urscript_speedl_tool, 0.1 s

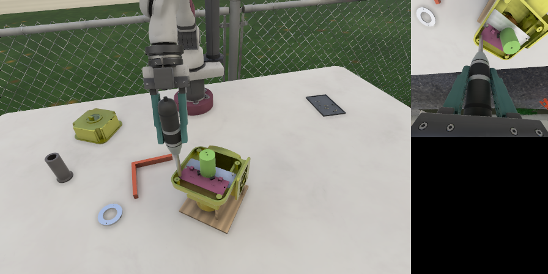R -78 302 352, 2 91 -43, 100 -2 1, 36. Camera 561, -2 65 76, 100 4 0

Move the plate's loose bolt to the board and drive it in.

speedl(in_tool([-0.030, 0.010, -0.053, 0.00, 0.00, 0.00]), a=5)
rq_move(255)
